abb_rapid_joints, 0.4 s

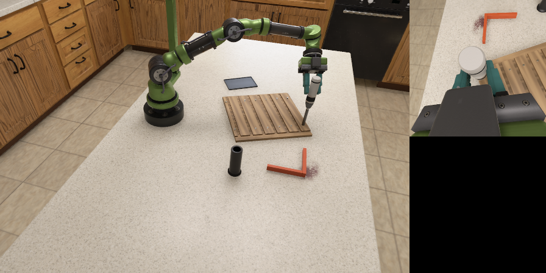R joints -28 59 -10 42 -71 107 68, 574 97 177, 19 -69 -70, -97 -26 0, 33. Camera 465 -930 772, -22 72 -66, 95 30 1
MoveAbsJ [-28.4,58.5,-9.6,41.9,-71.0,106.6,68.0], vmax, fine, tool0;
g_MoveTo 32.7;

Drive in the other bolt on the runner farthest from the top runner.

MoveAbsJ [-28.0,57.6,-8.8,43.3,-70.1,105.0,68.5], vmax, fine, tool0;
g_MoveTo 23.3;
